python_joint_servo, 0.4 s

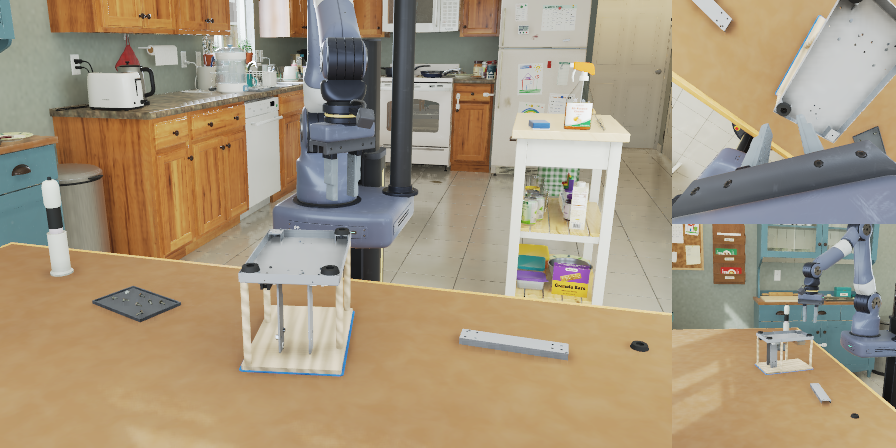R joints -23 20 99 0 61 -36, 409 145 237, 0 -1 -100, 85 -52 1, 37. Torso joints 505. Base. Camera 1422 453 484, -92 -29 -28, -30 95 0
arm.servo_j([-0.397, 0.358, 1.726, -0.007, 1.057, -0.622])
arm.gripper.move(0.037)
torso.move(0.505)
base.move(0.000, 0.000, 0.000)

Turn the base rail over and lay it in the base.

arm.servo_j([-0.396, 0.360, 1.733, -0.007, 1.049, -0.623])
torso.move(0.512)
